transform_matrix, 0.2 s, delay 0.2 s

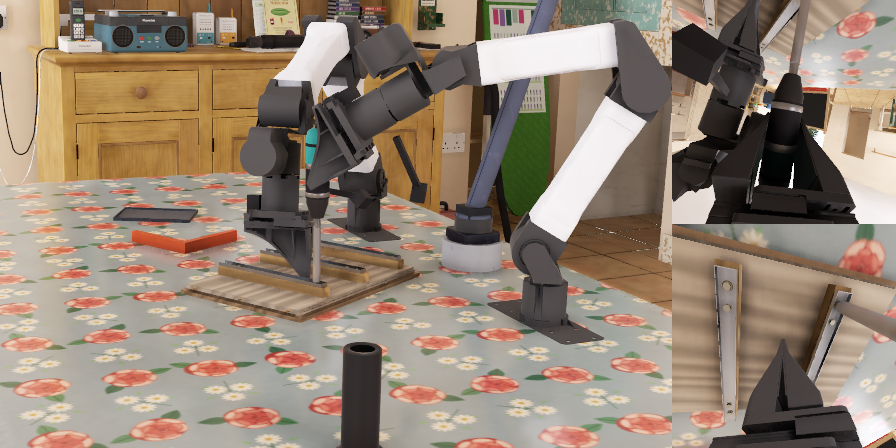R 322 52 32, 8 14 -99, 59 79 16, 0. L 334 124 185, 68 -51 -53, 59 81 -1, 34. Camera 938 1542 473, -40 -89 -22, -92 40 2
right matrix: -0.805 0.587 0.082 0.322 0.593 0.792 0.144 0.052 0.020 0.165 -0.986 0.032; gripper: 0.000
left matrix: -0.433 0.592 0.680 0.334 0.305 0.806 -0.508 0.124 -0.848 -0.012 -0.529 0.185; gripper: 0.034

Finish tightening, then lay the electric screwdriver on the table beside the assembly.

right matrix: -0.806 0.586 0.082 0.322 0.591 0.793 0.145 0.052 0.020 0.166 -0.986 0.032
left matrix: -0.429 0.593 0.682 0.335 0.303 0.805 -0.509 0.123 -0.851 -0.012 -0.525 0.183; gripper: 0.024
